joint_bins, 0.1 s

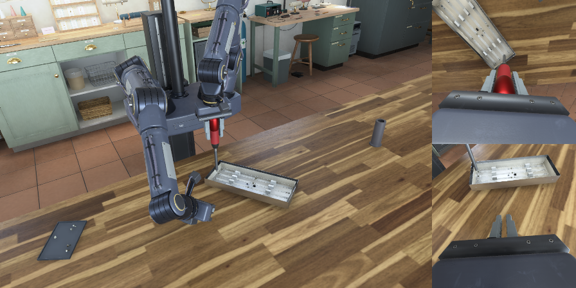R joints 5 85 -30 34 46 97 36, 571 -157 66, -39 66 -64, 84 53 3, 10. L joints -40 46 -5 96 -14 53 37, 403 -43 208, -5 0 -100, -16 -99 0, 35. Torso joints 563. Base. Camera 1233 -435 742, -76 37 -53, 46 89 -6

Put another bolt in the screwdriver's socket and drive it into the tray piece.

120 122 117 138 114 121 102 23 128 130 128 132 127 121 130 58 129 128 128 128
